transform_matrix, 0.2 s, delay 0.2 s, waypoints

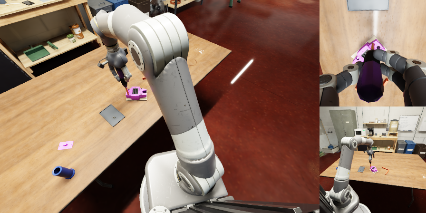R 610 237 198, 1 -5 -100, 83 56 -2, 22, tips 0 -26 175, 30 9 175, 0 19 176, -30 100 175. Base. Camera 10 143 723, 56 -11 -82, -19 -98 0
matrix: -0.556 0.831 0.006 0.610 0.830 0.556 -0.047 0.237 -0.042 -0.021 -0.999 0.198; gripper: 0.022; thumb: 0.000 -0.026 0.175; index: 0.030 0.009 0.175; middle: 0.000 0.019 0.176; ring: -0.030 0.100 0.175
base: 0.000 0.000 0.000

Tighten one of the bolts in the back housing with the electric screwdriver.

matrix: -0.556 0.831 0.007 0.610 0.830 0.556 -0.046 0.238 -0.042 -0.020 -0.999 0.191; gripper: 0.007; thumb: 0.000 -0.005 0.167; index: 0.030 0.003 0.173; middle: 0.000 -0.010 0.163; ring: -0.030 0.099 0.175
base: 0.000 0.000 0.001
